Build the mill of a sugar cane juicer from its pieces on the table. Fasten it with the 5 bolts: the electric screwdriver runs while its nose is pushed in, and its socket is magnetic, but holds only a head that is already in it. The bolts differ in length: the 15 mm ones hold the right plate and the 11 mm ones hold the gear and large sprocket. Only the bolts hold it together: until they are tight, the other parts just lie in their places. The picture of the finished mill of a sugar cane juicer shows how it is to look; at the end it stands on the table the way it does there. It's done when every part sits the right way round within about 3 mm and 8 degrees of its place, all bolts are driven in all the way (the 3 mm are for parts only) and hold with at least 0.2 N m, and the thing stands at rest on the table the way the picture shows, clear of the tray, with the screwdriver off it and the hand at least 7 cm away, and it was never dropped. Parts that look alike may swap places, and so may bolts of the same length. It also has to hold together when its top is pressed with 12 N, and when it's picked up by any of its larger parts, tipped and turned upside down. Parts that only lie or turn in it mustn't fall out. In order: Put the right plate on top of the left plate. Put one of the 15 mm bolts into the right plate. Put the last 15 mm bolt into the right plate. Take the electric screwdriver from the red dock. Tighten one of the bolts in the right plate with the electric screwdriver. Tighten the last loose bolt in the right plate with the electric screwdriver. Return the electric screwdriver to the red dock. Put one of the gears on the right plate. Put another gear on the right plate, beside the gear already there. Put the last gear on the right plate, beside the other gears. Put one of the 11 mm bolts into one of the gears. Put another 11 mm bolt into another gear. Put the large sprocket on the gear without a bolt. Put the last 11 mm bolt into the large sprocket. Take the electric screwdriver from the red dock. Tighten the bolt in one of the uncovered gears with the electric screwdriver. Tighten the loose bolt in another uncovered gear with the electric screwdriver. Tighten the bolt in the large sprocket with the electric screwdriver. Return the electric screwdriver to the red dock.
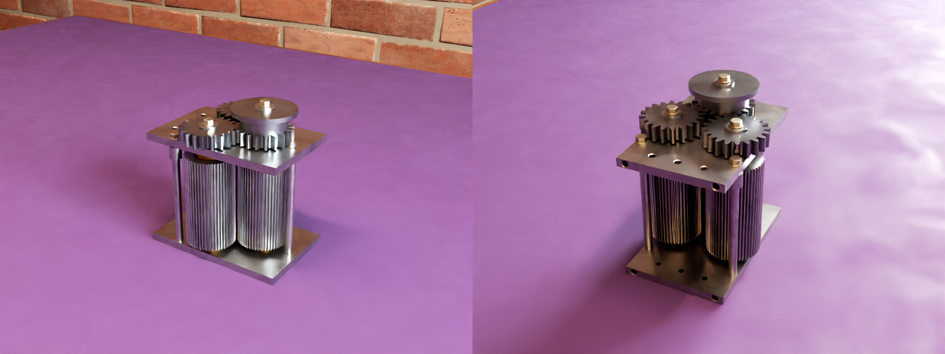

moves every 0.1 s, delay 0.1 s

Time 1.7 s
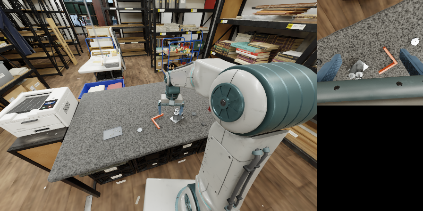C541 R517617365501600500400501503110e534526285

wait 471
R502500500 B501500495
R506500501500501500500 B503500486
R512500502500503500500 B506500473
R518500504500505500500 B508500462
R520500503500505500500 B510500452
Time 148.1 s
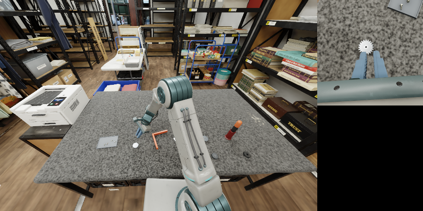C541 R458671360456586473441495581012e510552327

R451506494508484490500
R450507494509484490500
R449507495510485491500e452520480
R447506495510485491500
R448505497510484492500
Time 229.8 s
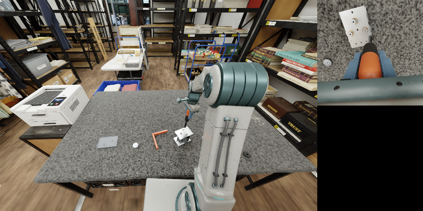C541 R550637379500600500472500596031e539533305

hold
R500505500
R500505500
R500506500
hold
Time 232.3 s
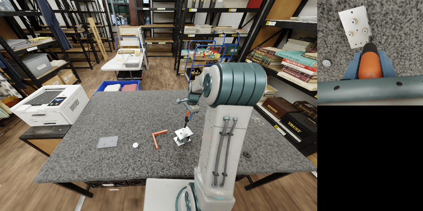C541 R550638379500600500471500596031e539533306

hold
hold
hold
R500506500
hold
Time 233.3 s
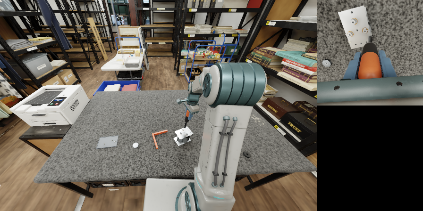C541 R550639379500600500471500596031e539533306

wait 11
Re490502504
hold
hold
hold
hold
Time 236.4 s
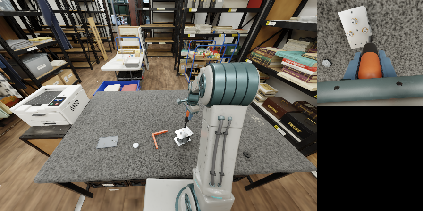C541 R550639379500600500471500596031e536533306

R500490500
R502481500
R505474500
R513477499
R521485498
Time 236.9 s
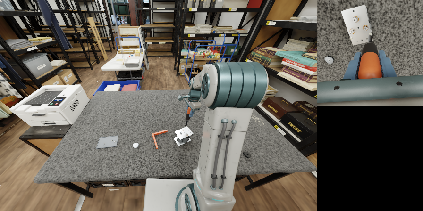C541 R551631379500600500472500596031e537532303

R532494498
R540498497
R547501496
R549502496
R550502496
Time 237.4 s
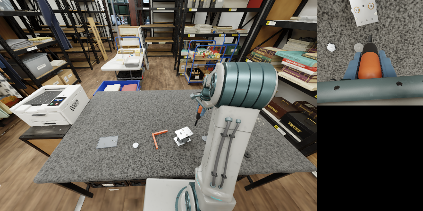C541 R570629377500600500472500596031e541532303

R551501496
R551501496
R549500497
R548500498
R549500498
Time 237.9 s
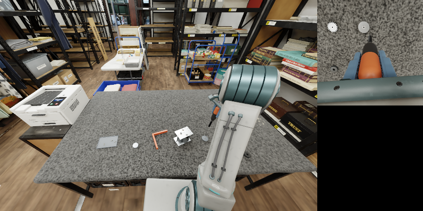C541 R598630375500600500472500596031e552536309

R551500497
R552500496
R553499496
R552499496
R547499496
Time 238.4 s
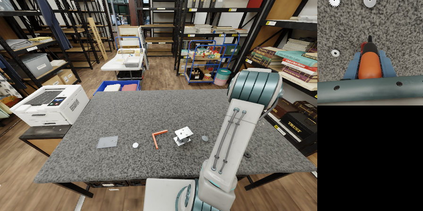C541 R622630374500600500472500596031e562542314

R541500496
R533505497
R526511498
R515515499
R507514500
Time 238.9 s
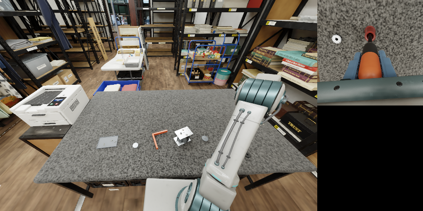C541 R640633372500600500472500596031e574549319

R502509500
hold
hold
hold
hold
hold
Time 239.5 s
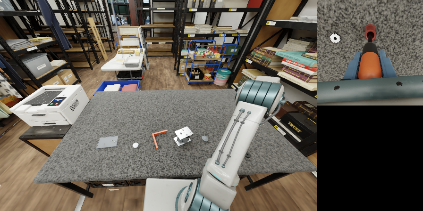C541 R641636372500600500472500596031e576551320

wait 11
R499502500
R498509500499500500500
R498518501
R499525501
R499528501
R499530500
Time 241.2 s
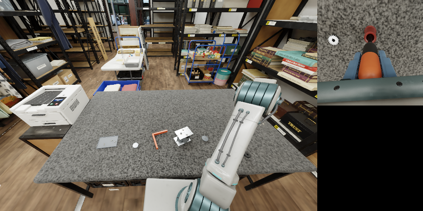C541 R640643373500600499472501596031e577553322

R500528500
R500525499
R500520499
R499516500
R499512500
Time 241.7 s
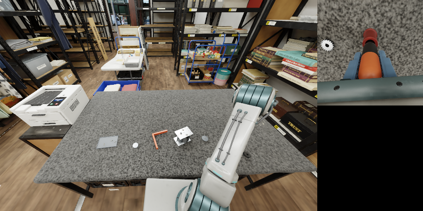C541 R640657372500600499472501596031e579558325

R500506500
R500503500
hold
hold
R500501500
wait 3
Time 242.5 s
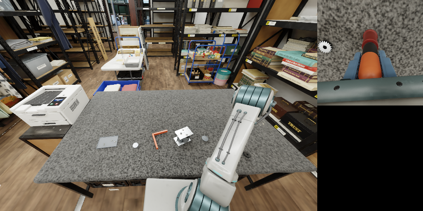C541 R641660373500600499472501596031e580559326

hold
hold
hold
hold
hold
R500502500500500500518
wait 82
R499499500
R499493500
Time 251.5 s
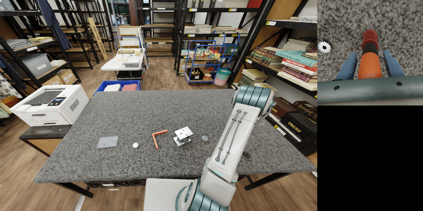C541 R640661373500600499472501596049e580560326

R500485500
R501475500
R501467500
R500463500
R500464500500500500525
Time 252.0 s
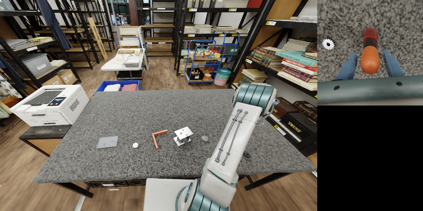C541 R640652373500600499472501596049e578556324

R501472495500501500500
R503480490
R507492480500502500500
R511501473500502500500
R514511467500503500500
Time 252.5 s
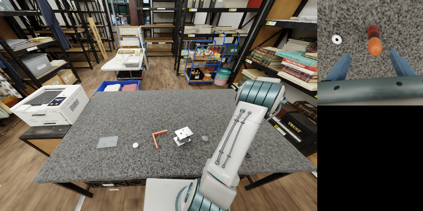C541 R642639369500600499473501596074e576551319

R516518464500503500500
R514529465500503500500
R512537469
R511542474500502500500
R511542478500502500500
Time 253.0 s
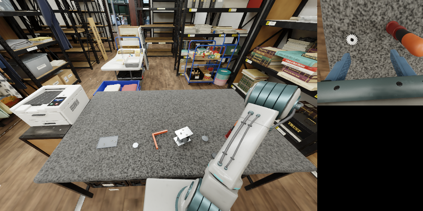C541 R649650352500600499477501597074e581550314

R511543479500502500500
R509542479
R508541480500502500500
R507540482
R506537488
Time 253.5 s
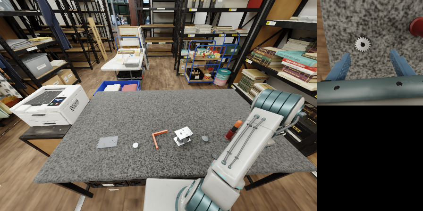C541 R654672341500600499481500598074e591558315

R504532493
R502524497
R500517499
R500510500
hold
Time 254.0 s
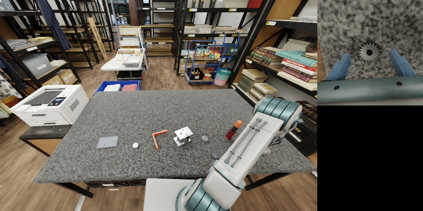C541 R655687337500600499481500598074e597566317

hold
hold
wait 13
R500501500
R500506500
R501510500500501500500
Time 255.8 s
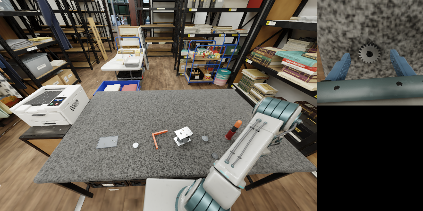C541 R656689337500600500481500598074e598567317

R501512500
R501510500
R500506499
R500503499
R500502500
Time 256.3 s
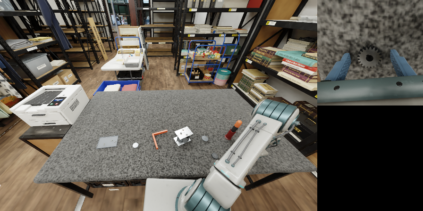C541 R656693337500600500482500598074e600570318

R500503500
hold
R500503500500500500460
R500502499500500500460
R500502500499500500460
R500502500500500500490
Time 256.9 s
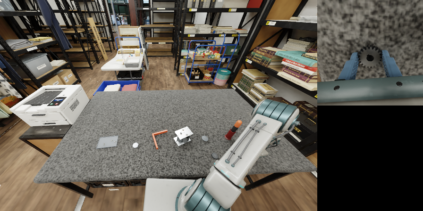C541 R656693337500600500482500598043e600570318

R500502500500500500490
R499502500500500500490
hold
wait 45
R499497500
R499490500
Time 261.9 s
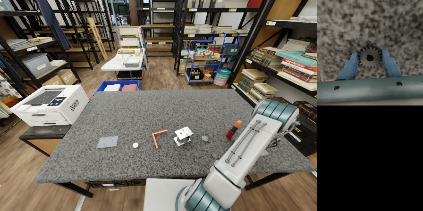C541 R656693337500600500482500598043e600570318

R499479501
R496470504500499500500
R491463508500498500500
R485457510500498500500
R482453510500497500500
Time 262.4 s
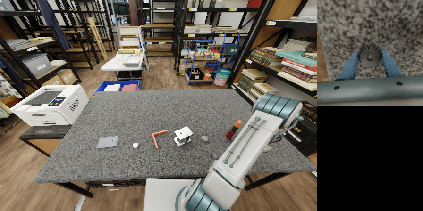C541 R653680339500600499480501598043e594563316

R481452511500497500500
R480453511499497500500
R480453512499497500500
R481453512500497501500
R481453513500497501500
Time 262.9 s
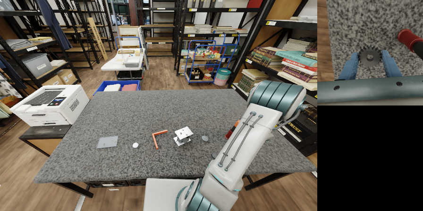C541 R643655345501600499475501597043e580548312

R479454515500497500500
R476456518500497500500
R472461520500496500500
R469468522500495500500
R464478524500494500500
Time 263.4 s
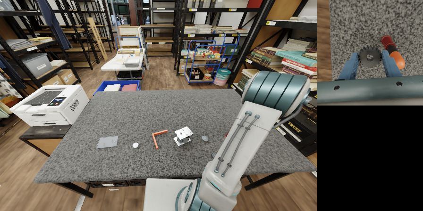C541 R629632354501600499468501595043e565538306

R461487527500493501500
R460497529500493501500
R459504530500493500500
R459513528500494500500
R462522524500494500500
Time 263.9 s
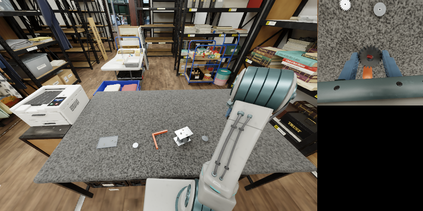C541 R611630367501600499458501591043e558536307

R468532521500495500500
R473539519500495500500
R476543516500496500500
R479547512500497500500
R481548510501497500500
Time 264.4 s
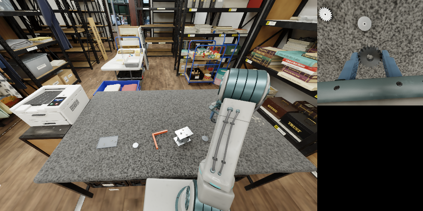C541 R596649377501600499451502587043e555541316

R480548510501497500500
R480547512500497500500
R480547512500497500500
R482544512
R484540510501498500500
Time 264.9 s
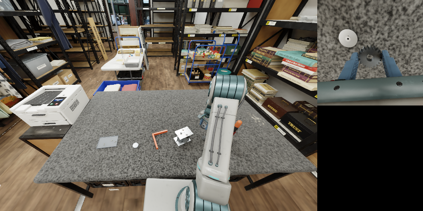C541 R586674383501600499446501584043e555551329

R487534508501498500500
R491529505500498500500
R495523503
R499518502
R501512501
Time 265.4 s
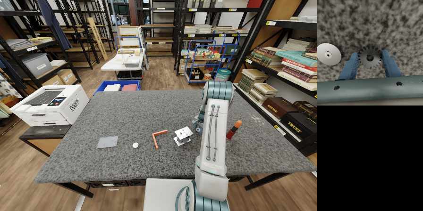C541 R581689386501600499444501583043e556561338

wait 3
R500500500
hold
hold
R500500500
R500501500
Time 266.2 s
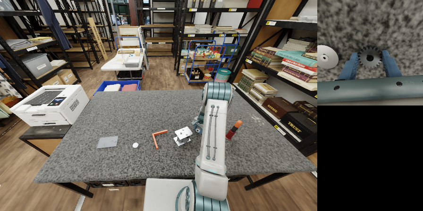C541 R582692386501600499444501583043e556563340

hold
R500501500
R500501500
R500502500
hold
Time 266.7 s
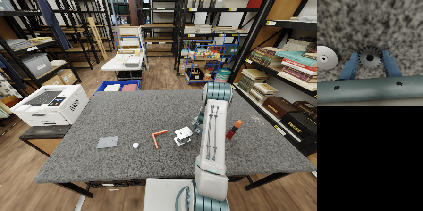C541 R582692386501600499444501583043e556564340

R500501500
R500501500
R500502500
R500502500
R500502500500500500515
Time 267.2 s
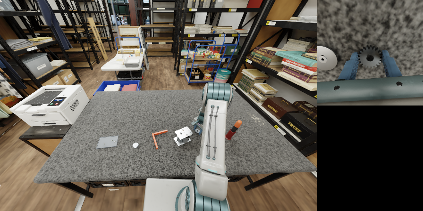C541 R582693387500600499444501583043e557564340

hold
R500502500
R500500500
R500498500
hold
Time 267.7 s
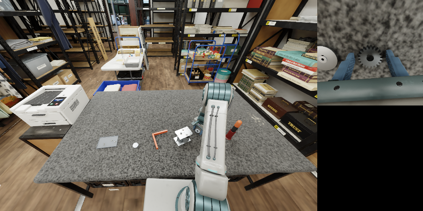C541 R582693386500600499444501583058e557564340

R500498499
hold
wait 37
R500496501500499500500
R500489501
R500481501500495500516
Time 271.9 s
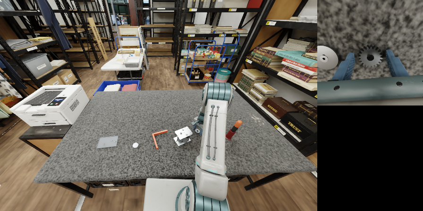C541 R582691386500600499444501583058e556562339

R499477500500488500500
R499478500500483500500
R500483499500482500500
R501492500500485500500
R500504500500489500500
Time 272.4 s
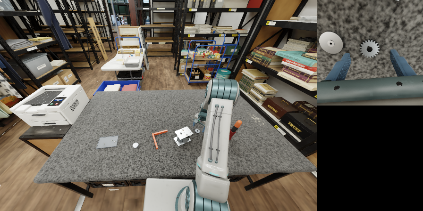C541 R582682387501600500428501569074e557557335

R499512500500494500500
R500515499
R500512499
R500506500
hold
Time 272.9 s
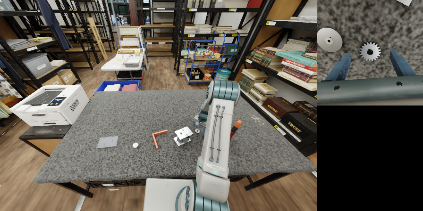C541 R582687386501600500421501561074e559559336

hold
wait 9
R500502500
R501508500
R501513500499499501500
R501514500
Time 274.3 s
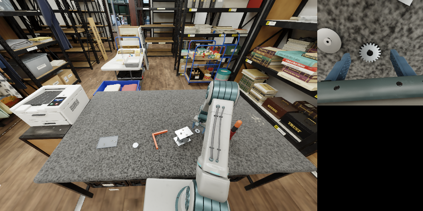C541 R582688386501600500421501562074e559560337

R501511501
R500506500
hold
hold
R500500500500500500460
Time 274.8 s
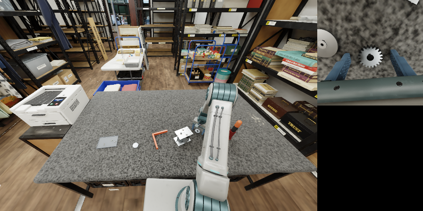C541 R582693387500600499421501561074e560564339

R500500500500500500460
R500500500500500500460
R501500500500500500490
R501500500500500500490
R500500500500500500490
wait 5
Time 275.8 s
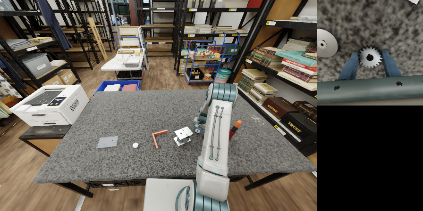C541 R582693387500600499421501561043e560564339

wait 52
R500496499
R500489499
R499480498500501500500
R495474496500503500500
R488468494500505500500
R481463491500507500500
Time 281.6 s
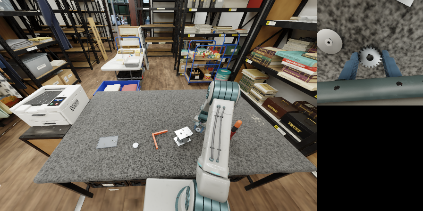C541 R581686386500600499422500562043e559559336

R477460488500509500500
R475458487500510500500
R475458488499511500500
R476457488499511500500
R475462488500511500500
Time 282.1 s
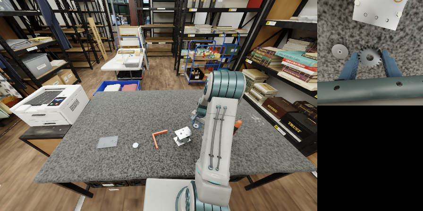C541 R570666380500600499433500574043e548544323

R473469487500512500500
R469480485499514500500
R465491482499516501500
R463501481500516501500
R464508482500516500500
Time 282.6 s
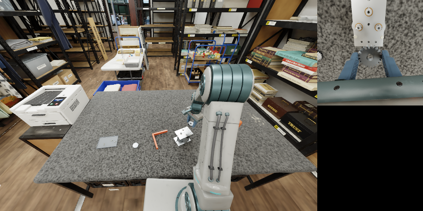C541 R555652373500600499452501588043e538535310

R468512486500513500500
R475514489500510500500
R484514492500507500500
R493514496
R499510499
